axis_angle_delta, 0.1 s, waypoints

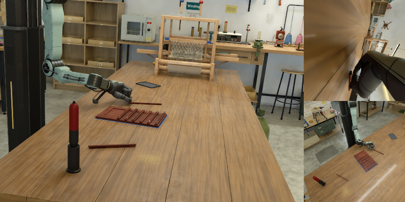R 531 50 17, 85 25 -47, -28 96 0, 0, tips 22 46 128, 25 67 130, 8 53 82, -13 50 73. Base. Camera 1140 -1741 566, -26 93 -28, 96 29 7

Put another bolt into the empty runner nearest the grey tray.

position: -0.1 0.0 -0.1; rotation: 0.20 -0.98 0.01 2.3; thumb: 0.0 0.2 -0.1; index: 0.0 -0.1 -0.1; middle: 0.0 0.0 0.1; ring: 0.0 0.0 0.0
base: 0.1 0.0 0.0
